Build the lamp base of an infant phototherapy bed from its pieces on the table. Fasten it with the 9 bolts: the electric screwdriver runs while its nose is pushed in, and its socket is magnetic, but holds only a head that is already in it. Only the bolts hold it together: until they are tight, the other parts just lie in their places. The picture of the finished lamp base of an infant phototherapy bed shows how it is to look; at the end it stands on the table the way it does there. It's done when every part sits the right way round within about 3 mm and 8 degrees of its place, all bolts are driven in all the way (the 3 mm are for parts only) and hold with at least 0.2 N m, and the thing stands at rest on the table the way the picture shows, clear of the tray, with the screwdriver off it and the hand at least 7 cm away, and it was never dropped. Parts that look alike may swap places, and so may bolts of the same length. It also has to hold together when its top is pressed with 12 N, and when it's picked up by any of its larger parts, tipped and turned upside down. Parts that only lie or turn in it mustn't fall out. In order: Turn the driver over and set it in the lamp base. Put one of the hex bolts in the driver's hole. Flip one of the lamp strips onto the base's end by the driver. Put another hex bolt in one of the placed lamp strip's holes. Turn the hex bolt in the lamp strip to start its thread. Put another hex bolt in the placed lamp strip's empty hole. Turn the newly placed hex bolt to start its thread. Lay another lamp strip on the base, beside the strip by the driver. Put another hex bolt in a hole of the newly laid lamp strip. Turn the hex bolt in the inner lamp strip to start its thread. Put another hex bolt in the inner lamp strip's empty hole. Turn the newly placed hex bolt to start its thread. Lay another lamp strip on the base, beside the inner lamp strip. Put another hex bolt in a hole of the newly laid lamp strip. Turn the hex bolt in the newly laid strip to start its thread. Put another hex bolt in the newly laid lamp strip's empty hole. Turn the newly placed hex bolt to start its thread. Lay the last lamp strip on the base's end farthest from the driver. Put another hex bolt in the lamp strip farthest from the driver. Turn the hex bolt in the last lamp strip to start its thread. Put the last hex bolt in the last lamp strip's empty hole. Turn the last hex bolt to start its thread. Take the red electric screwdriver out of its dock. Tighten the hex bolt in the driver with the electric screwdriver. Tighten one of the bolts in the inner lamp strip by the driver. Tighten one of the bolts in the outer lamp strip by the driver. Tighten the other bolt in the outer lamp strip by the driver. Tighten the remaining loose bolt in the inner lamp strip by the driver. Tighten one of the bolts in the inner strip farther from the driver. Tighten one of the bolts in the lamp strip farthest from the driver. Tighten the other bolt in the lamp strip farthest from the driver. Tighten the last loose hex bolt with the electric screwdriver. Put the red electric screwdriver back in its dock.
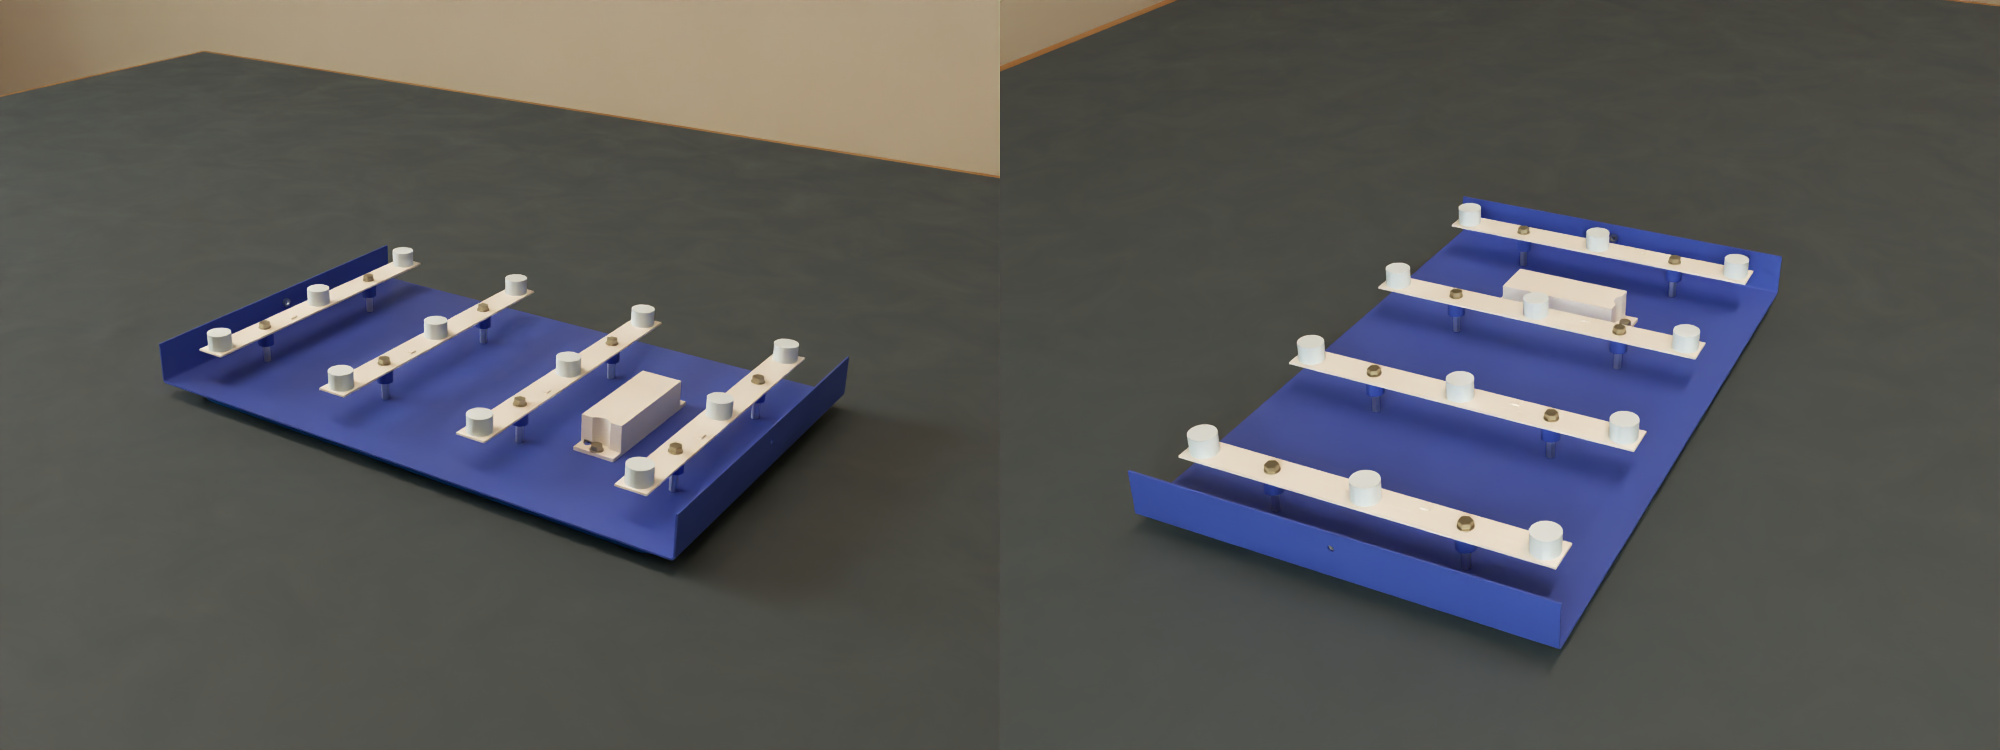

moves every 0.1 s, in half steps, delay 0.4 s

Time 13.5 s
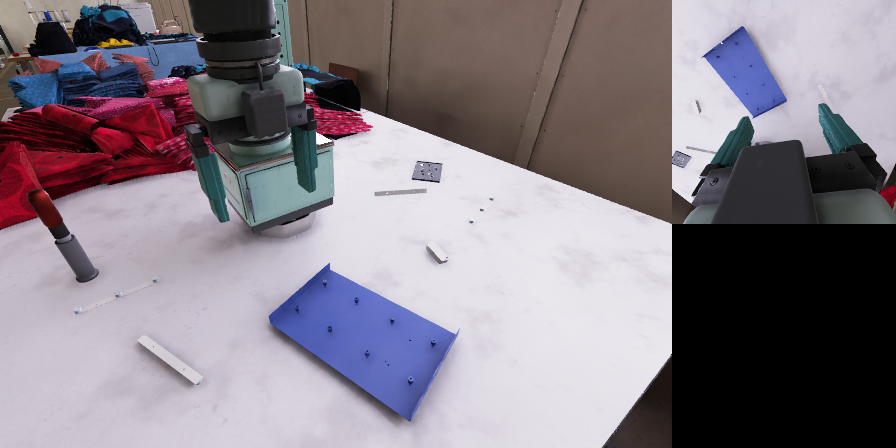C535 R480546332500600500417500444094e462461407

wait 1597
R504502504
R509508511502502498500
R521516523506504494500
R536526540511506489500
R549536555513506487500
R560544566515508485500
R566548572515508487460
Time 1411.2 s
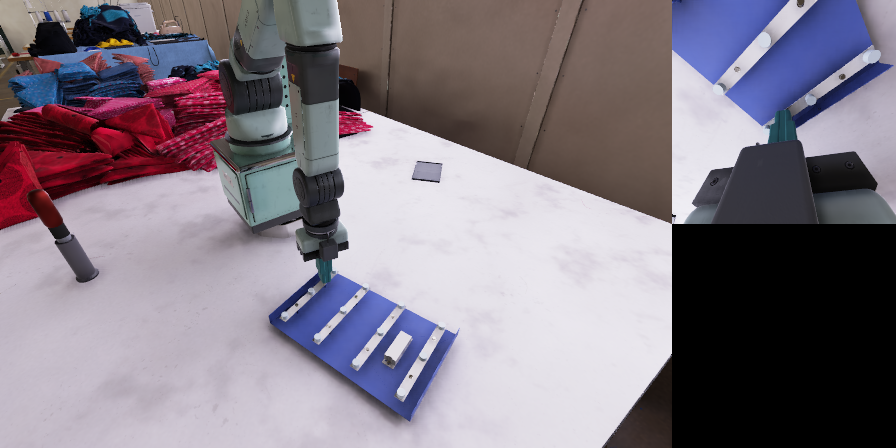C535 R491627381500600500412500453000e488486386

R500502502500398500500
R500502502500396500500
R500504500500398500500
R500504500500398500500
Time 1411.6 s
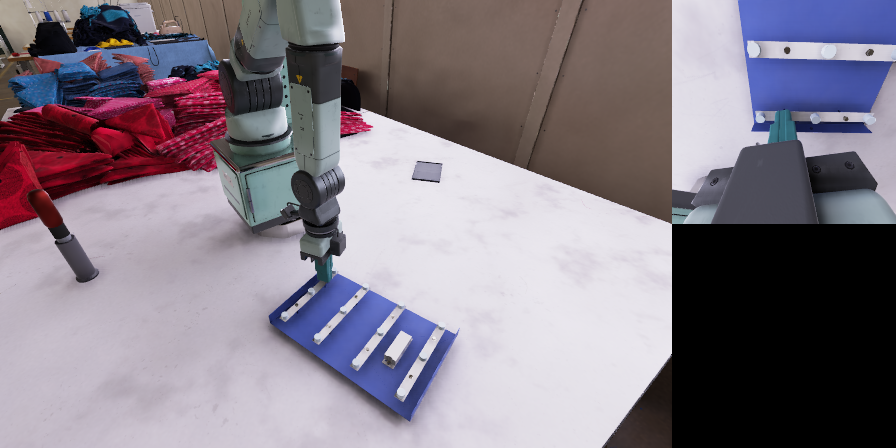C535 R491627382500600500472500404000e490486387

R500504500500400500500
R500502500500400500500
R500502500500400500500
R500504500500406500500
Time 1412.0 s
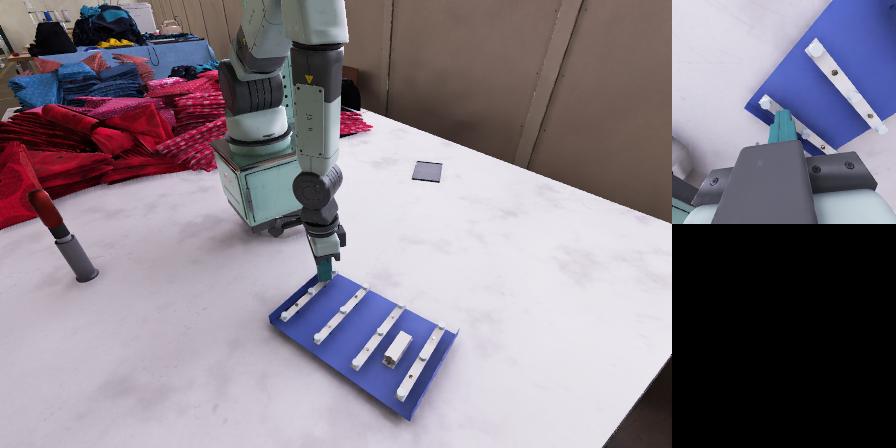C535 R491627382500600500535500406000e491486388

R500504500500440500500
R500502500500482500500
R500502500500534500500
R500502500500574500500
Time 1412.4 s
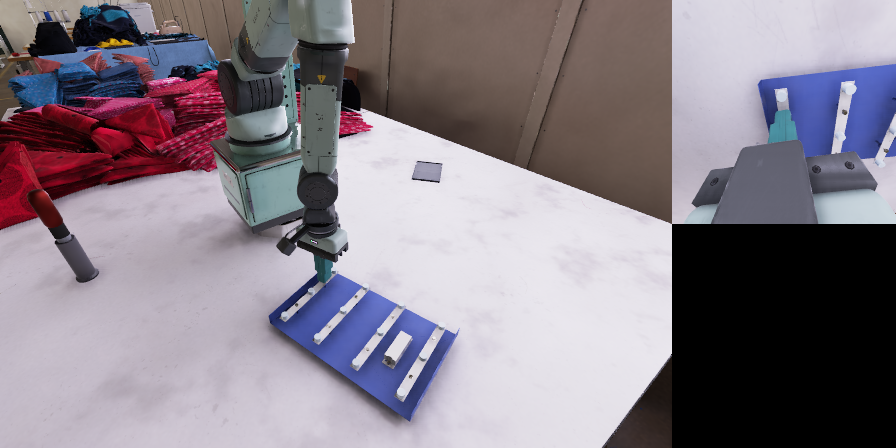C535 R491627382500600500592500460000e496487391

R502502500500596500500
R502502500500600500500
R502504500500600500500
R500504500500600500500
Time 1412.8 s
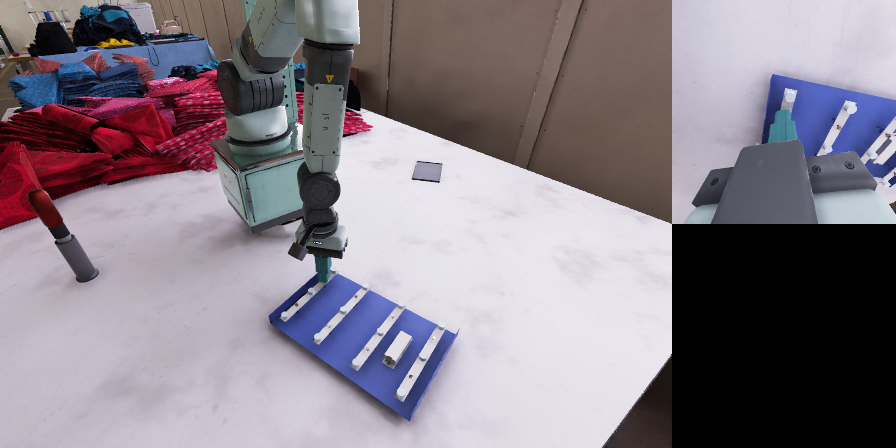C535 R491627382500600500595500468000e496487391

R500502500500602500500
R500502500500602500500
R500502500500602500500
R500504500500600500500
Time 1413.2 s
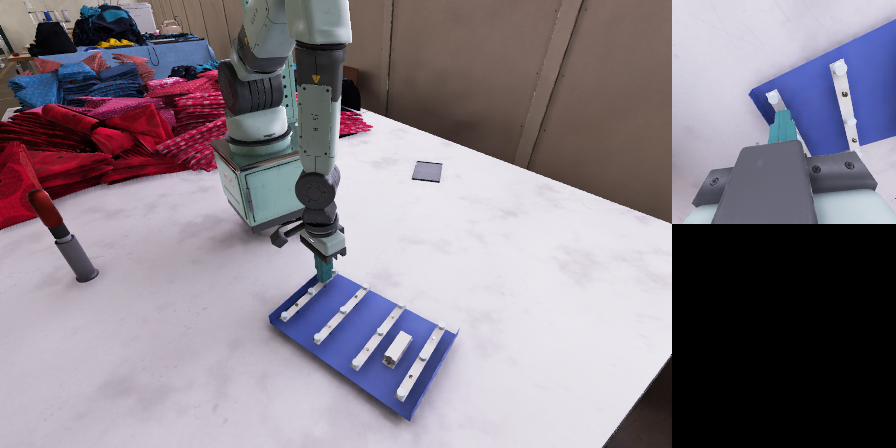C535 R491627382500600500554500416000e492487388

R500504500500598500500
R500502500500600500500
R500502500500600500500
R500502500500600500500
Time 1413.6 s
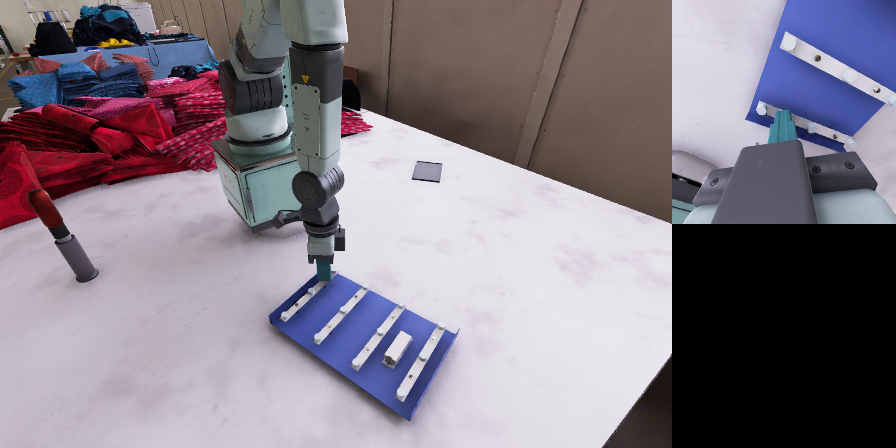C535 R491627382500600500487500401000e490486387

R500504500500600500500
R500504500500600500500
R500502500500600500500
R500502500500600500500
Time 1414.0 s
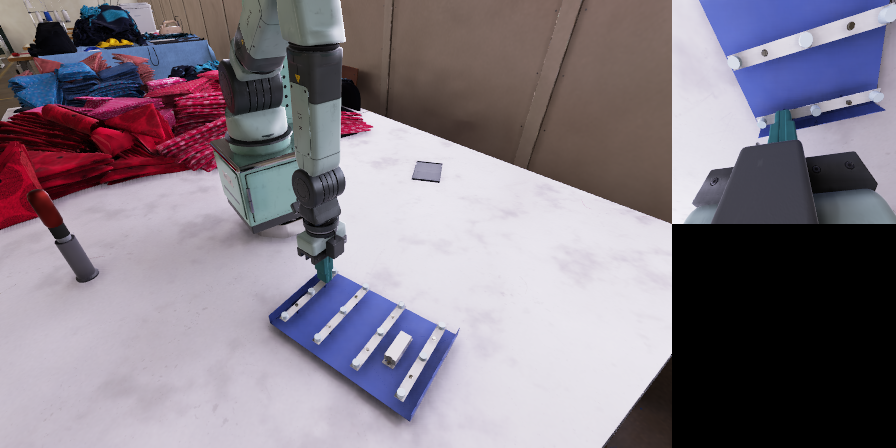C535 R491627382500600500426500432000e489486387

R500502500500602500500
R500504500500600498500
R500504500500600498500
R500504500500592500500
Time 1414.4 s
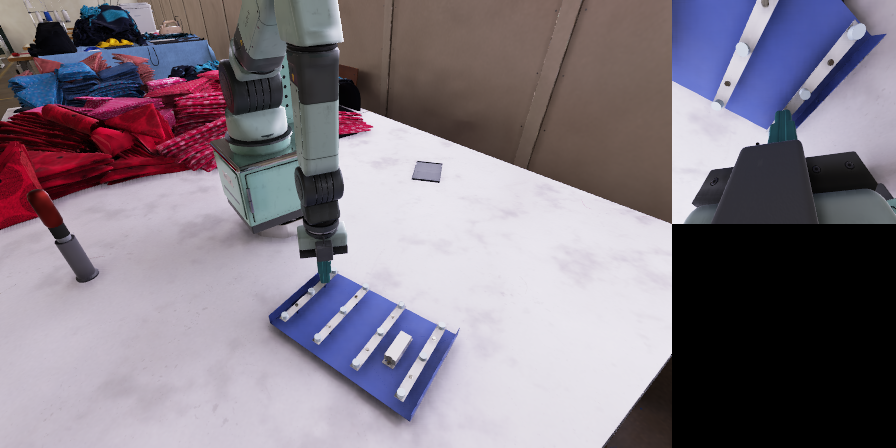C535 R491627381500600500400500494000e488486386

R500502500500562500500
R500502500500526500500
hold
hold
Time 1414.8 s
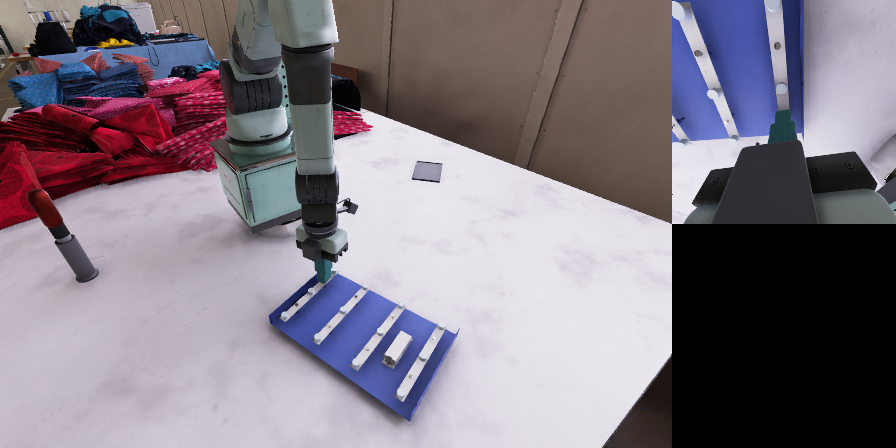C535 R491627381500600500420500560000e486486385

hold
hold
hold
hold
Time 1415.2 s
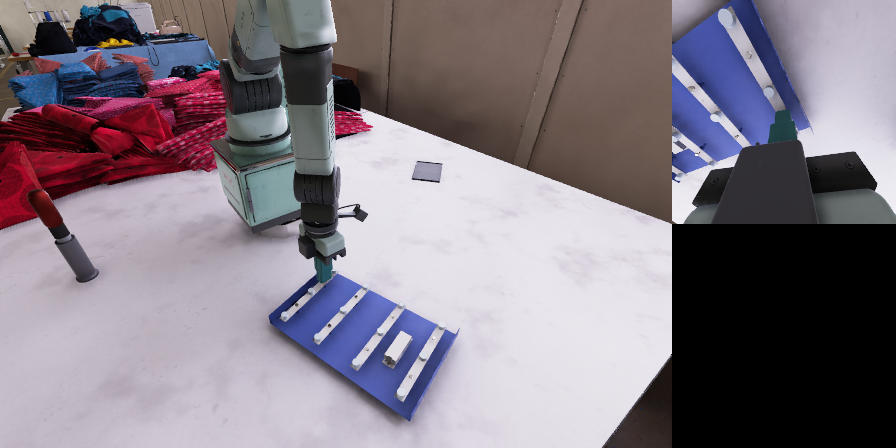C535 R491627381500600500440500580000e486487385

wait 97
R500500500
R502494500
R500480500
R500466498
R490452497502500500500
R476442497504500498500
R457436489508500497500
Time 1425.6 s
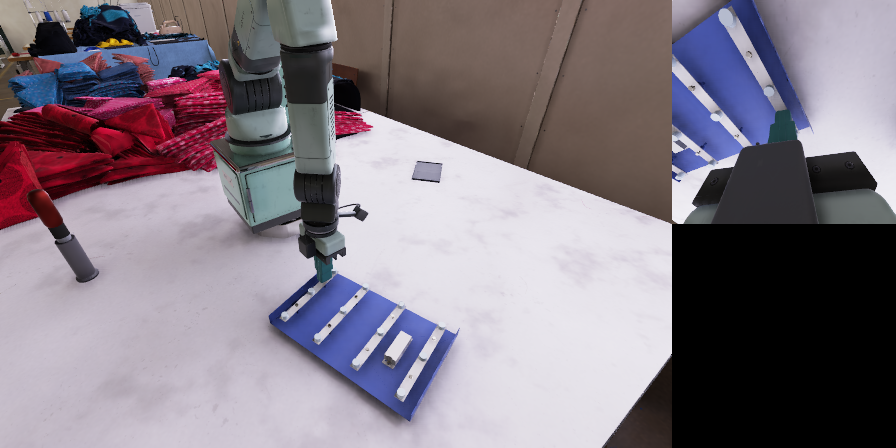C535 R491626381500600500440500580000e486486385

R441438484512500497500
R427442481516500497500
R419444481518500495540
R413446481516500495540
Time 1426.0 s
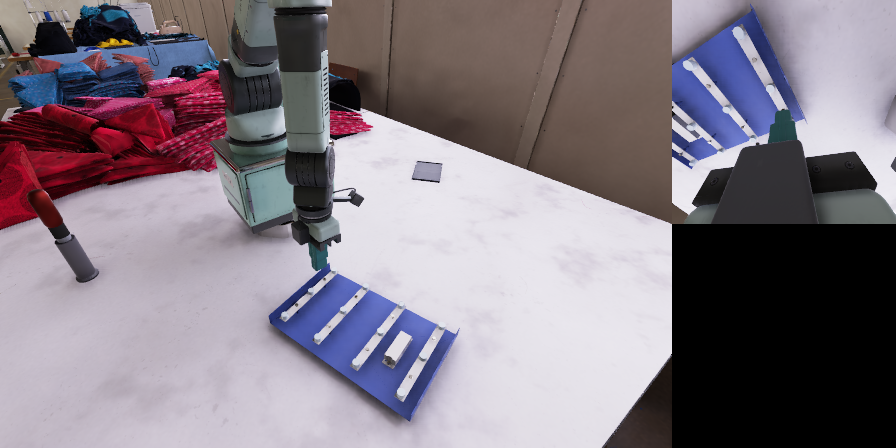C535 R488615381501600502440499580000e485478392

R409448480516500495540
R409454484516500497540
R405454484514500497540
R405456488512500497536
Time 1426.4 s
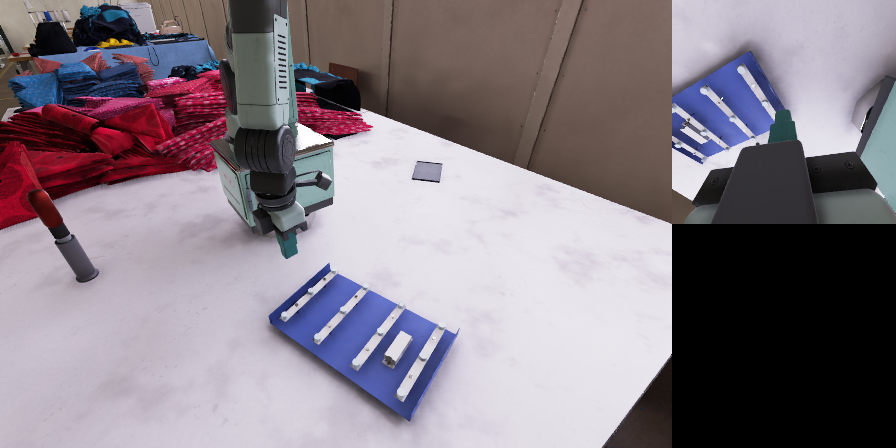C535 R473603377504599513440492579000e475469398

R402458492512500497500
R400460494510500499500
R398458494510502499500
R400460498508504499500
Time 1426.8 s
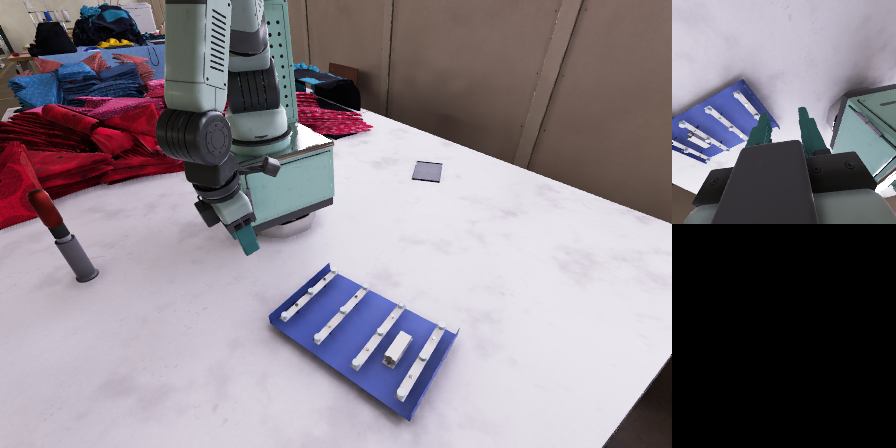C535 R453593373507597523440486578048e464466399

R400462504506504500500
R399464508504504502500
R397464510504504502500
R395470513502506502500
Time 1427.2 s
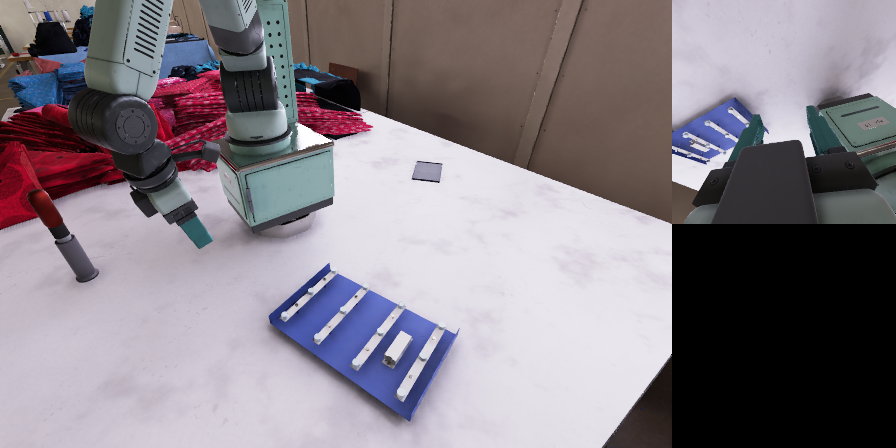C535 R433585372509595530440481578062e455465398

R395476517498506502500
R396480522496506504500
R400480526496504504500
R402480526494504506500
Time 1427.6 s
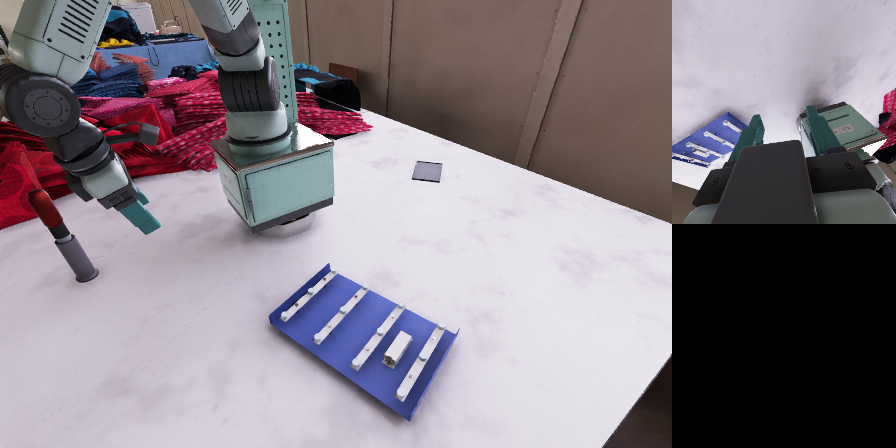C535 R412577373510594532442479579062e447465398

R402480530490506505500
R404482530488506507500
R404486532486506507500
R403490538484506507500
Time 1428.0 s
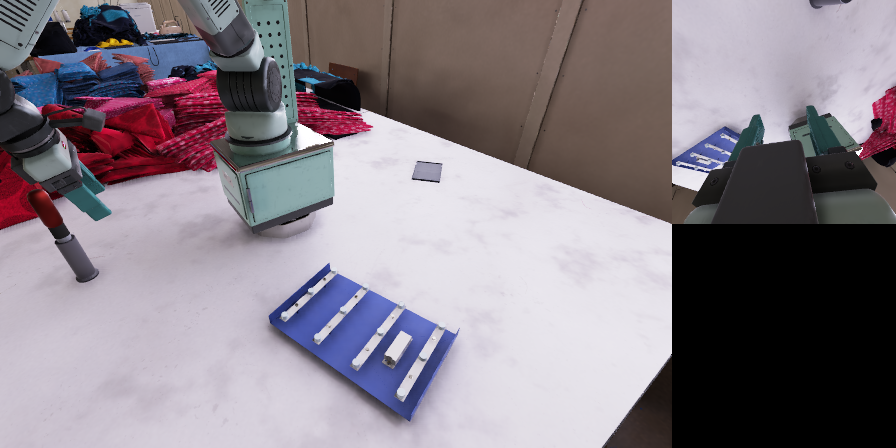C535 R391573378509595529446480582062e438466399

R405492542482506507500
R407500548482506507500
R415512549482504507500
R427528544482504507500
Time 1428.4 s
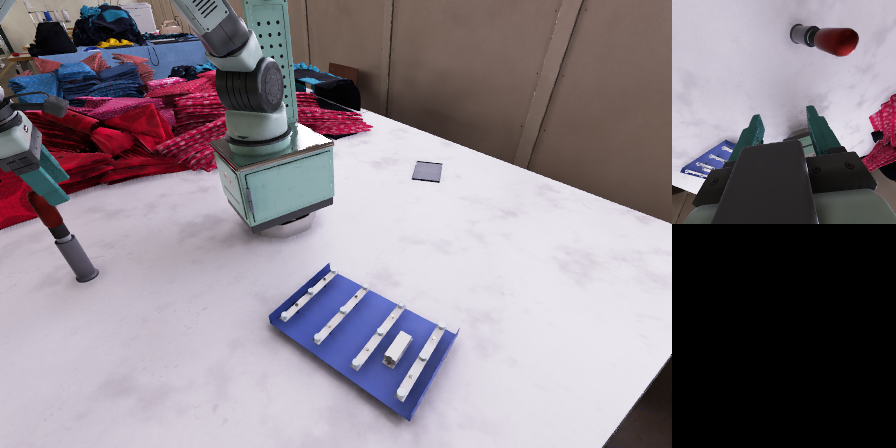C535 R369569385506598518451487586062e427466403

R444544535484504507500
R465560522490502505500
R481568513
R492568503
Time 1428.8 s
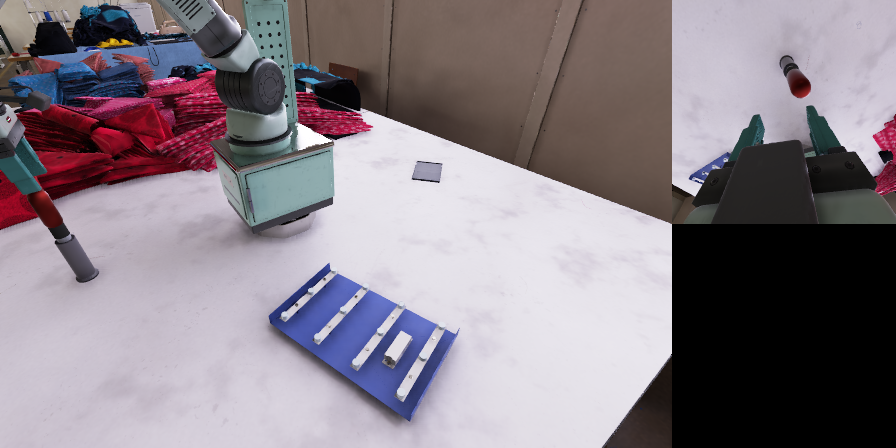C535 R353570394502600507454495589062e418467407

R498558500
R500540500
R500526500498500500500
R500514500
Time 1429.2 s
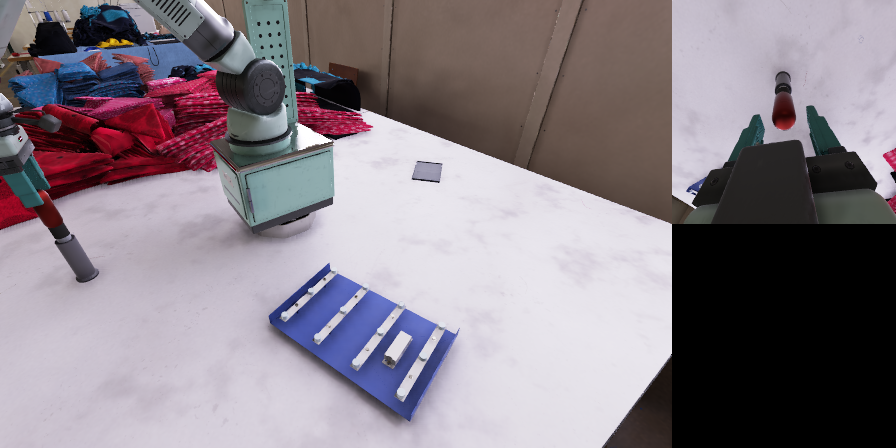C535 R346583398500600500455500589062e409471409

hold
hold
hold
hold
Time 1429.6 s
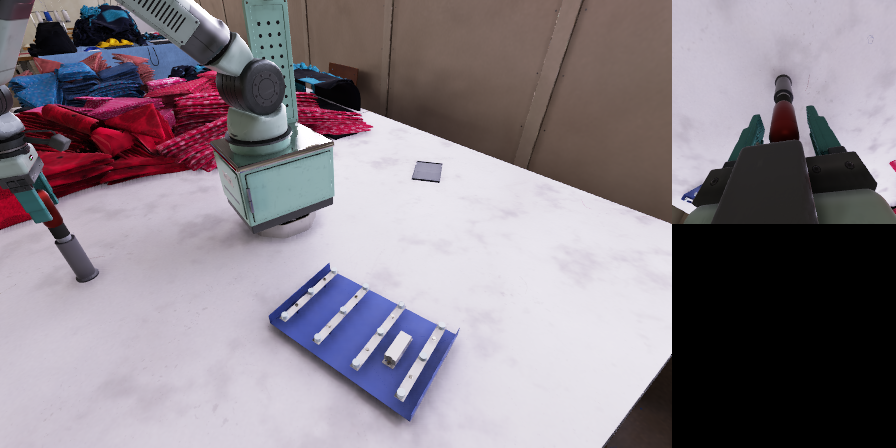C535 R346590398500600500455500589062e405475407

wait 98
R500504500
R500508500
R500514500
R500520500
R502522498
R502520498
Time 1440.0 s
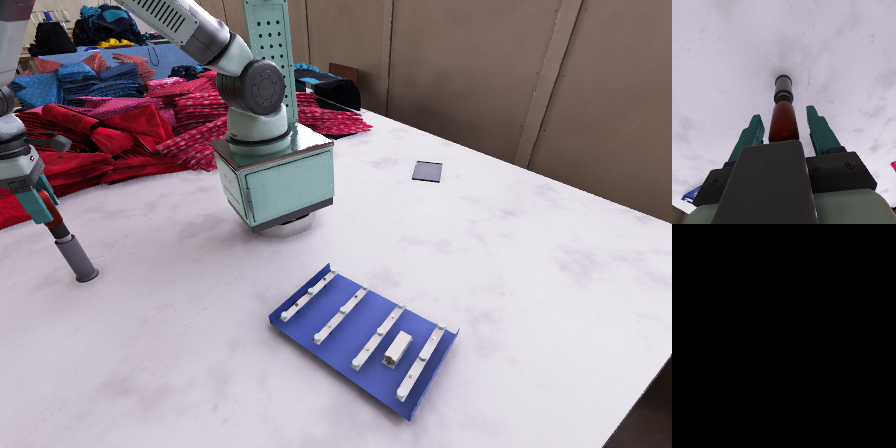C535 R346591398500600500455500589062e404475407

R500512500
hold
hold
hold
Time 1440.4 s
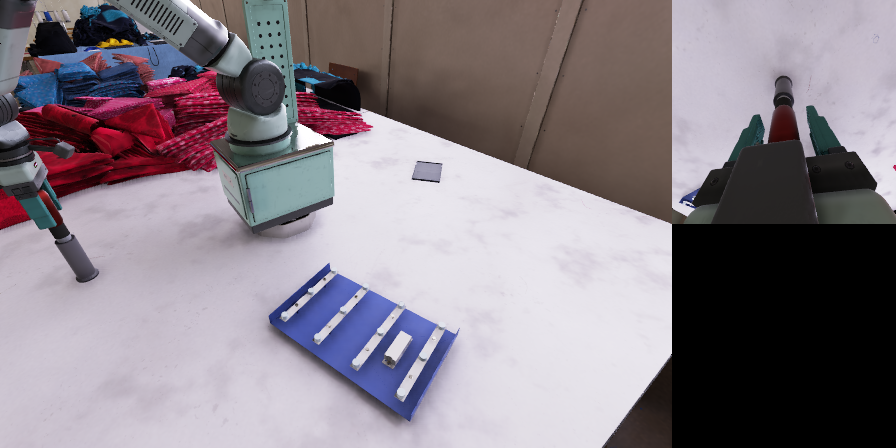C535 R346595398500600500455500589062e402478406

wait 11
R500500500500500500460
R500500500500500500460
R500500500500500500460
R500500500500500500460
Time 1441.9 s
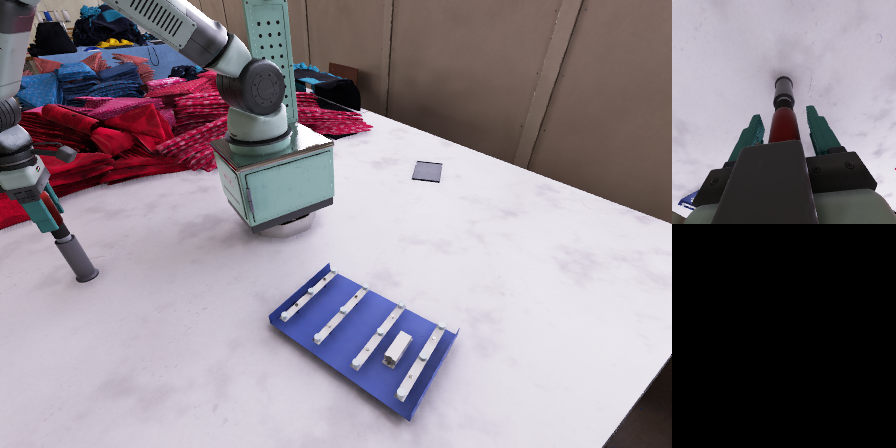C535 R346596398500600500455500589062e402478406

R500500500500500500490
R500500500500500500490
R500500500500500500490
hold
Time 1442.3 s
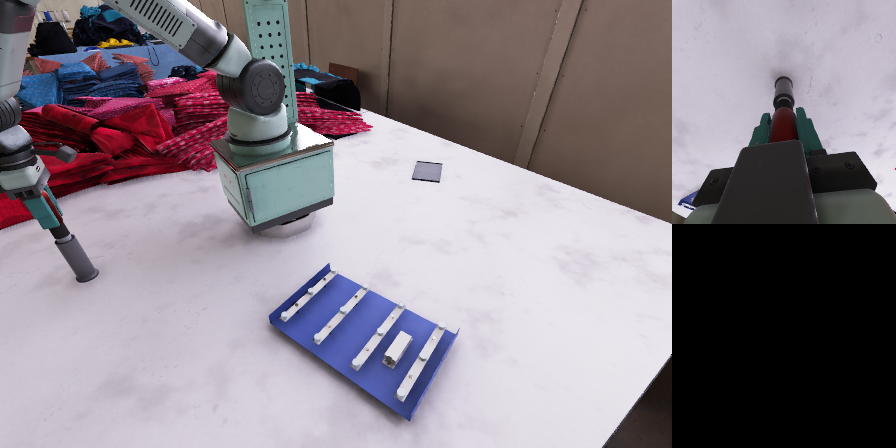C535 R346596398500600500455500589034e402478405

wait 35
R500498498
R500494498
R500480498
R500464500
R498446500
R500436500
R500426500
R500428500
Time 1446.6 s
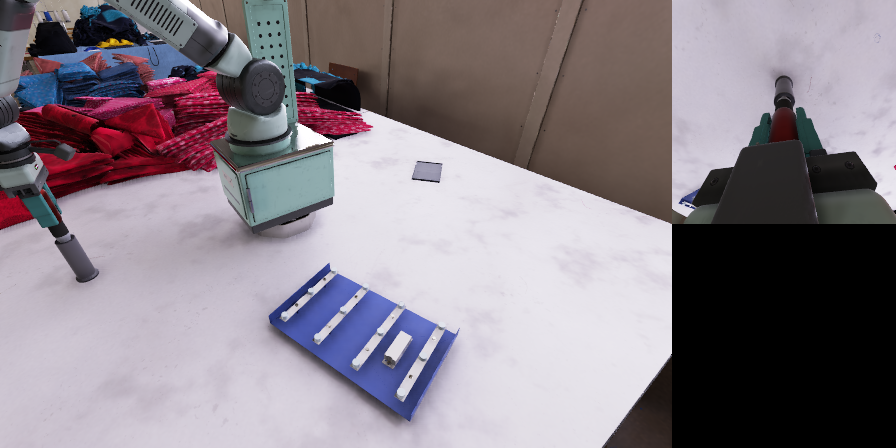C535 R346594398500600500455500589034e402477406

R500426498
R500428500
R500426502
R500428500
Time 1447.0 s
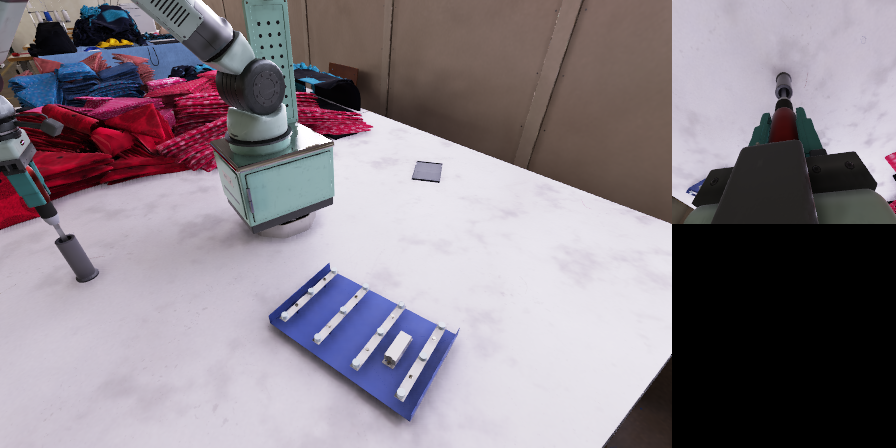C535 R346578398500600500455500589034e410470410

R510436493500496500500
R529450484500492500500
R552466471500486500500
R571480460500480500500
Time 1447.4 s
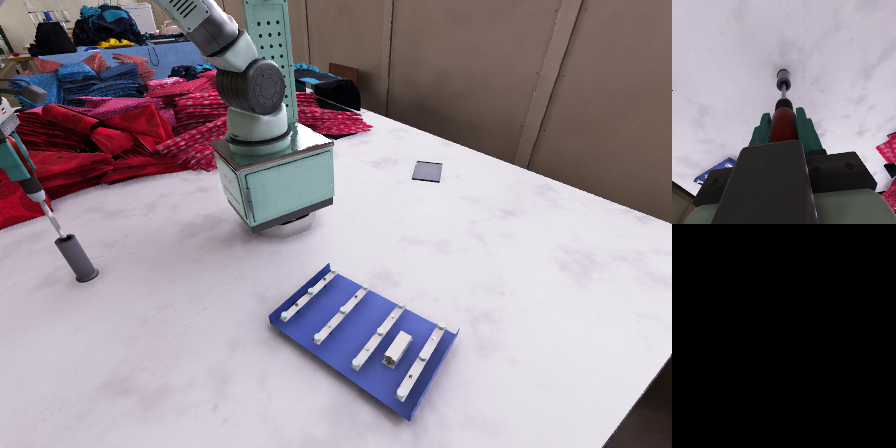C535 R346566398500600500455500589034e414466413

R585492453500476500500
R593496452500472500500
R595498452500472500500
R595498450500472498500
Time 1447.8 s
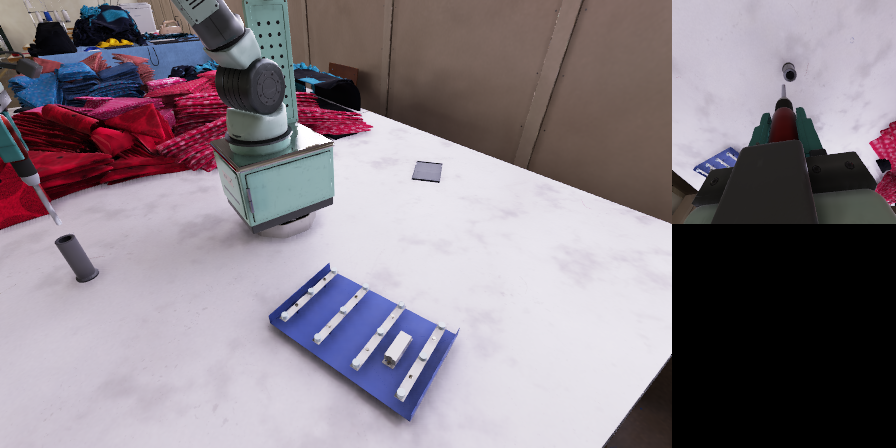C535 R355556393500600500447500585034e424460417

R591500452500474498500
R593504452500474500500
R595506454500474500500
R601504456500474500500
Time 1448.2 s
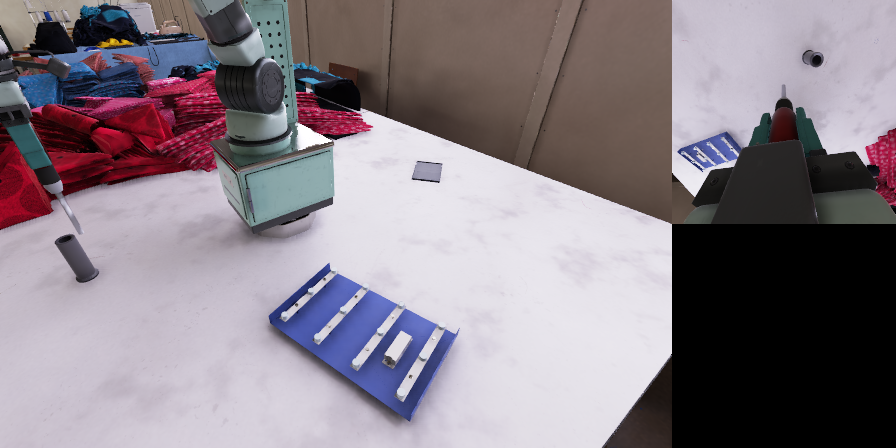C535 R372556384499600500433500575034e432456420

R601502456500474500500
R595504458500474498500
R595506460500472498500
R601506460500472500500
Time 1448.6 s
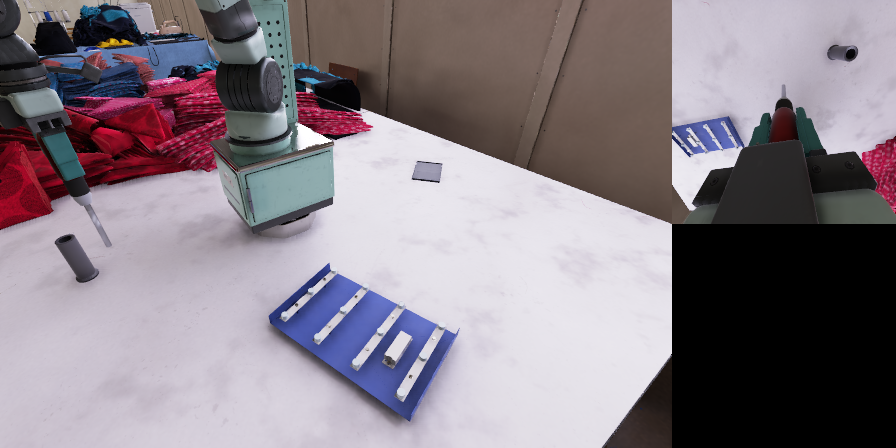C535 R392557374499600500421500561034e439454423

R603506462500474500500
R600510464500474498500
R598512464500474498500
R602512464500472500500
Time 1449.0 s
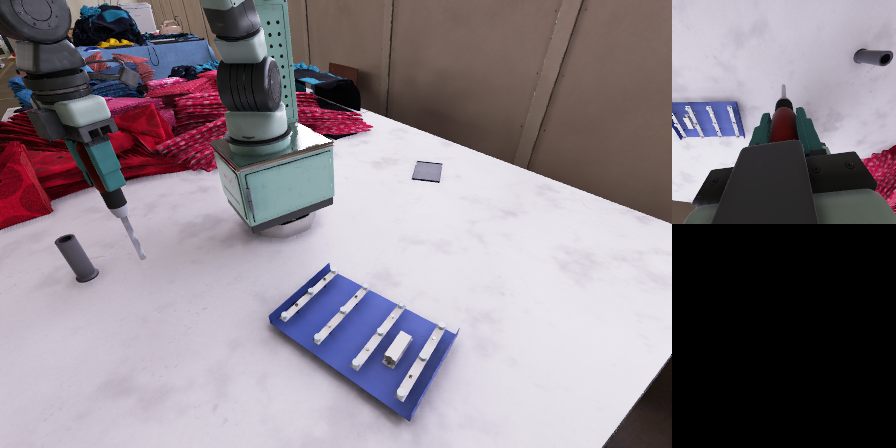C535 R412558366500600500410500544034e445453424

R600512466498474500500
R598514466498474500500
R600518466500474500500
R602520466500472500500
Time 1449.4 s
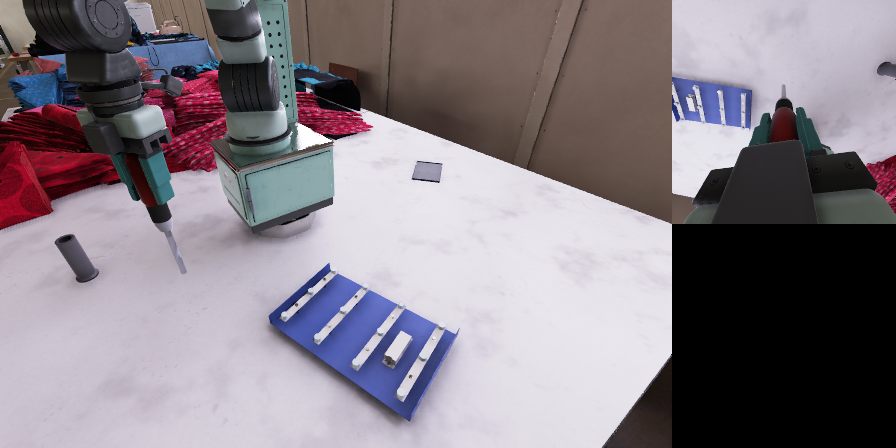C535 R433561358500600500404500527034e450453422

R602520468500472498500
R598516468500474498500
R598516470500474500500
R600520470500472500500
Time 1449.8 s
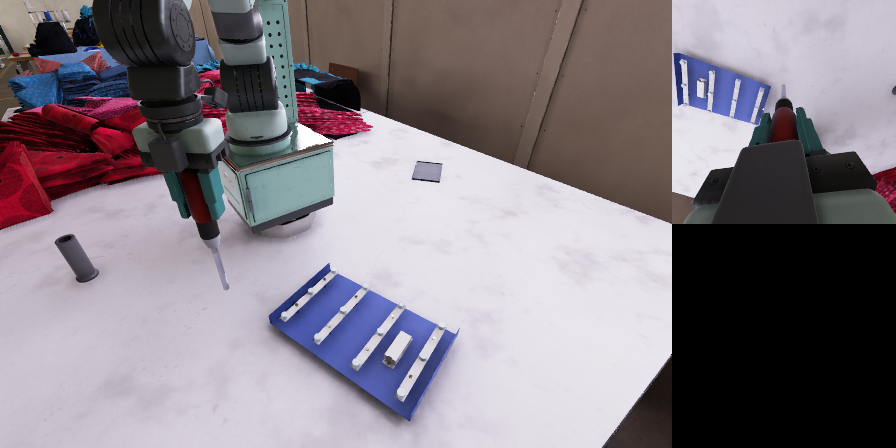C535 R454564352499600500400499508034e455455417

R598522470498472500500
R600524470500474498500
R598524472500474500500
R606526473500472500500
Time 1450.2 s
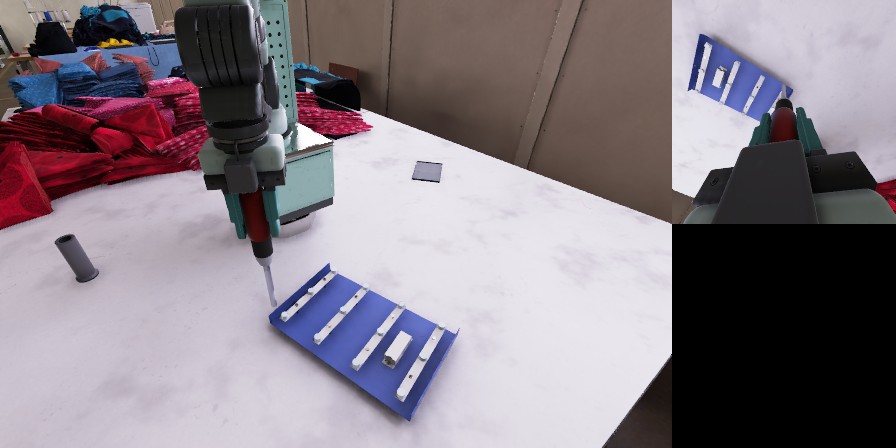C535 R474568345500600500401500489034e462459410

R604528474498474500500
R602530478498474498500
R589532482500476498500
R575534485500480500500
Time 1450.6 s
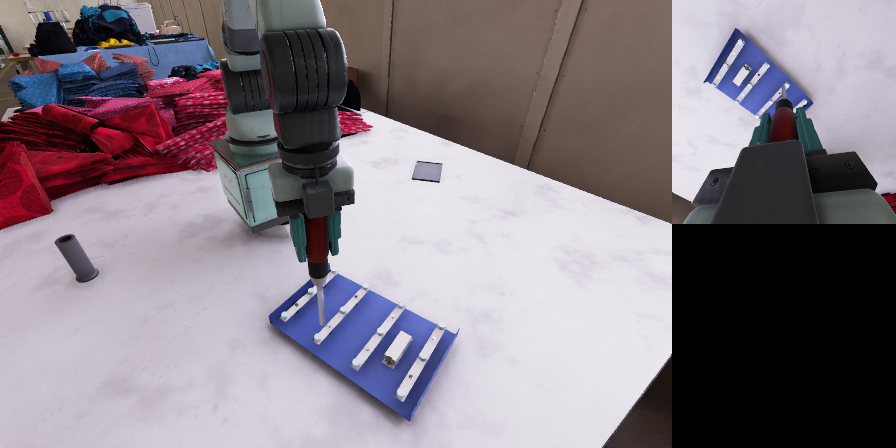C535 R498574339500600500406500467034e473467400

R551536489500488500500
R530538496500492500500
R512534499
R504526500
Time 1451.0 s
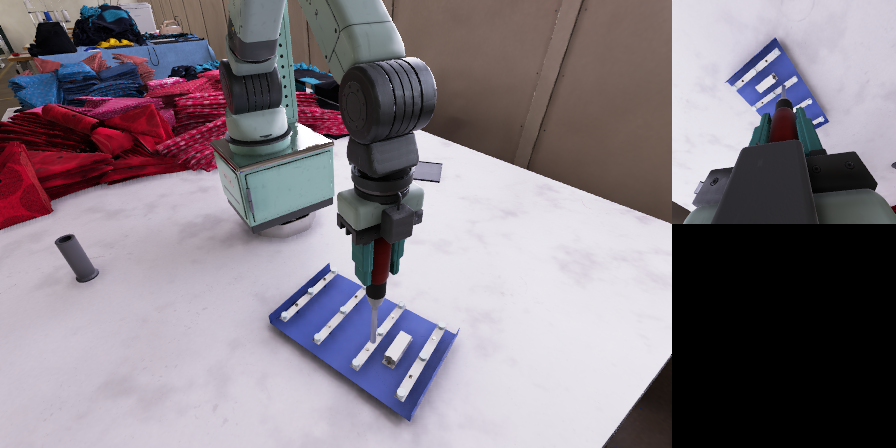C535 R515580335500600500412500453034e480474394

R500512500
hold
hold
hold
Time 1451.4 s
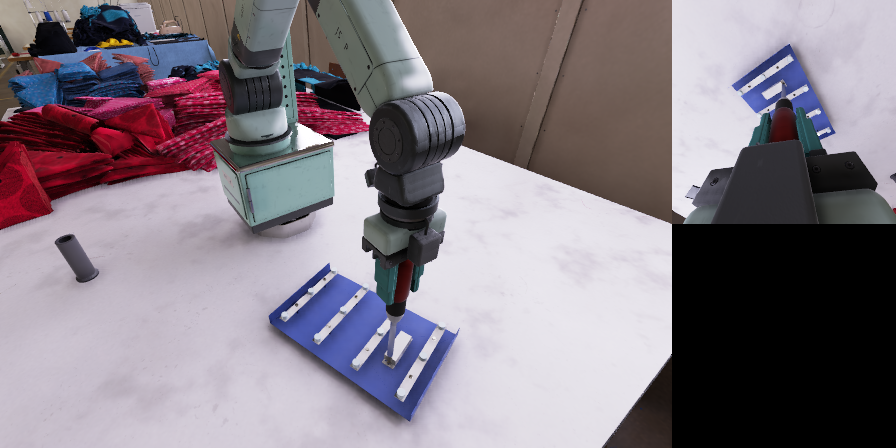C535 R521589334500600500414500449034e486481390

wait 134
R500500500
R500504500
R500508500
R500508500
R500506500
R500506500
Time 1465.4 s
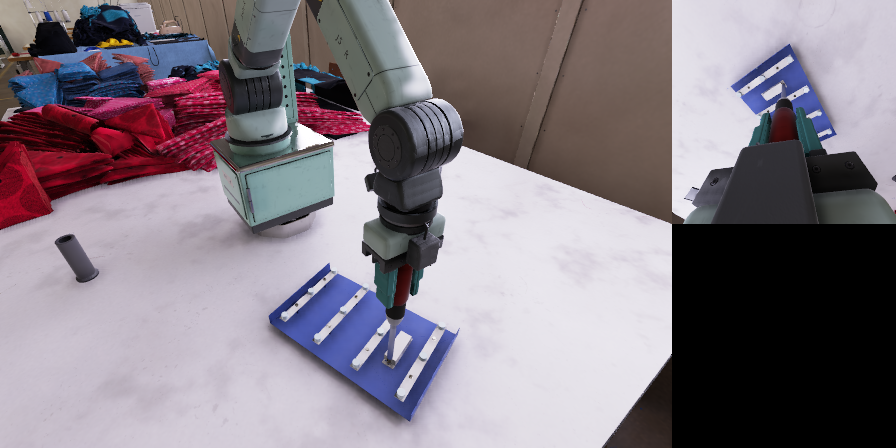C535 R521589334500600500414500449034e486481389

R500504500
R500498500
hold
hold
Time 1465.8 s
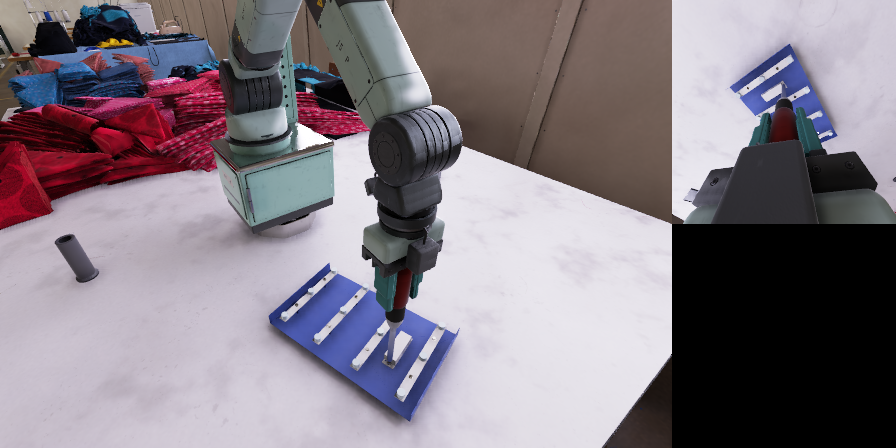C535 R521591334500600500414500449034e486482389

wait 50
R500500500
R500506500
R500508500
R500506500
R500502500
R500498500
hold
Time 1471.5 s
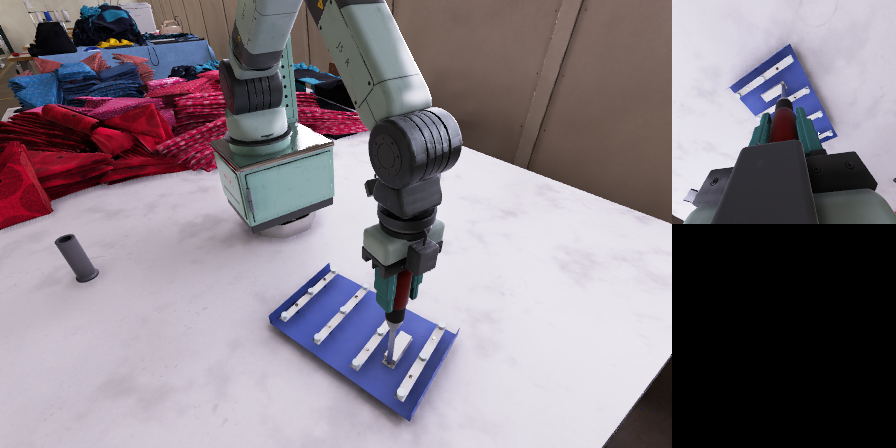C535 R521592334500600500414500449034e486482389

hold
R498500500
hold
R498500500
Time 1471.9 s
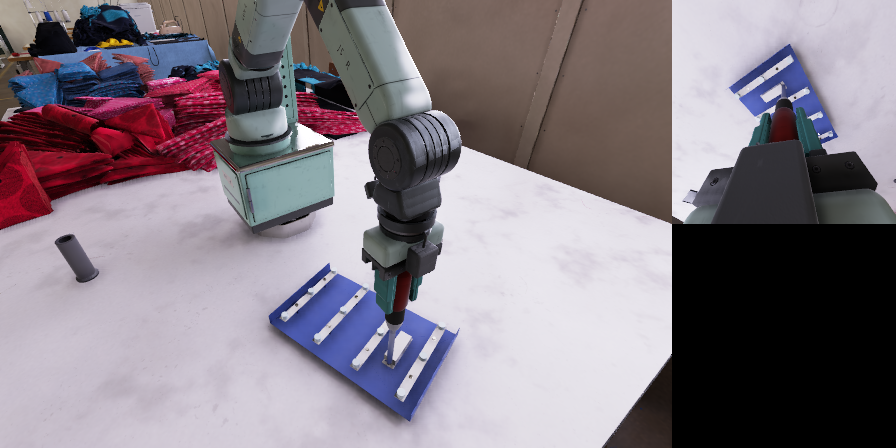C535 R521592334500600500414500449034e487483389

R498500500
hold
R498500500
hold
